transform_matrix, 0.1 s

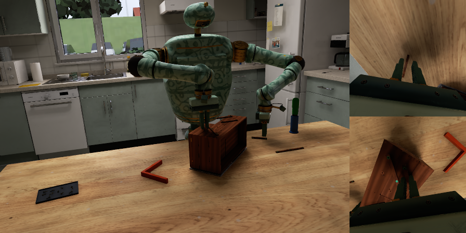R 523 -119 187, 0 1 -100, -2 -100 -1, 9. L 330 264 35, 0 0 -100, 83 -56 0, 22. Base. Camera 1523 -427 538, -94 17 -28, 20 98 -7
right matrix: 1.000 -0.022 -0.003 0.523 -0.022 -1.000 0.007 -0.119 -0.003 -0.007 -1.000 0.187; gripper: 0.009
left matrix: 0.563 0.827 -0.002 0.330 0.827 -0.563 -0.002 0.264 -0.003 -0.001 -1.000 0.035; gripper: 0.022
base: 0.000 0.000 0.000

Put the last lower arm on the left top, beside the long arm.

right matrix: 1.000 -0.022 0.006 0.522 -0.022 -1.000 -0.001 -0.120 0.006 0.000 -1.000 0.180; gripper: 0.000
left matrix: 0.563 0.827 0.000 0.329 0.827 -0.563 -0.003 0.265 -0.002 0.002 -1.000 0.019
